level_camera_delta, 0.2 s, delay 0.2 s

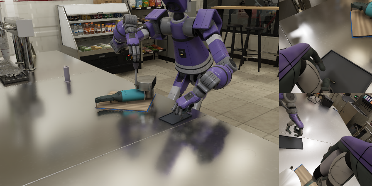R -26 307 1385, 3 100 -3, 9 -4 -100, 29, tips 15 22 124, 23 66 125, 6 67 126, -10 43 55. L 194 539 1156, -6 95 31, 96 -4 28, 11, tips 17 -29 106, 18 -65 108, 7 -44 74, -10 -40 66. Base. Camera 572, -1 34 94, 100 2 0

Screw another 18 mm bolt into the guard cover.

R499506500501500500485t502531490i499485495m500485494r500500500 L500500500500500500501t500500500i500500499m500500499r500500499
